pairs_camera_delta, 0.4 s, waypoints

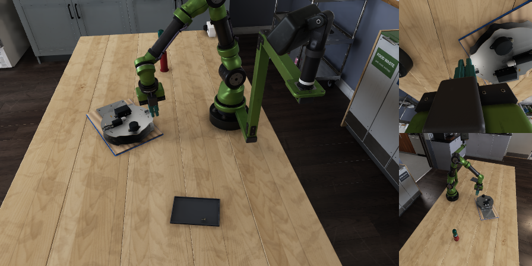R -174 -80 1100, 2 63 78, -95 25 -18, 6. Camera 765, 0 -76 -65

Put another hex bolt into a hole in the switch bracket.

position x=-23 y=-26 z=+31 rotation rx=-6.9 ry=-9.0 rz=-8.0 grip=-6
